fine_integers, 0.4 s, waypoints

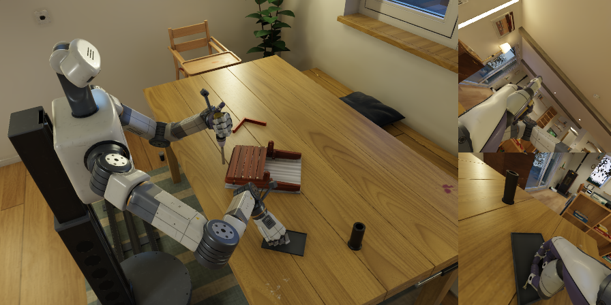R 535 -343 -2, 21 5 -98, 24 -97 0, 0, tips 18 41 105, 19 54 107, 7 45 63, -10 43 56, -22 42 51. L 394 -131 414, -72 -65 24, -69 64 -33, 0, tips 69 -93 80, 22 -49 86, 5 -43 81, -11 -41 78, -29 -44 74. Base. Camera 132 -1002 1037, 27 73 -63, 92 -40 -7
53527,-34347,-150,-30782,-3770,-3311,0,1785,4056,10465,1942,5368,10652,664,4470,6282,-999,4345,5563,-2171,4175,5064,39411,-13148,41378,2714,-13562,9135,0,6879,-9323,7972,2181,-4924,8616,485,-4304,8125,-1105,-4088,7801,-2877,-4449,7392,0,0,0

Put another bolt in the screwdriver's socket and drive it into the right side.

53501,-34266,2499,-30746,-4005,-3339,0,1803,4413,10295,2007,4995,10508,665,4453,6257,-1013,4374,5543,-2114,4129,5134,39407,-13103,41446,2791,-13579,9159,0,6469,-9541,8014,2179,-4842,8328,486,-4316,7635,-1117,-4181,7459,-2882,-4410,7232,2,-21,-1
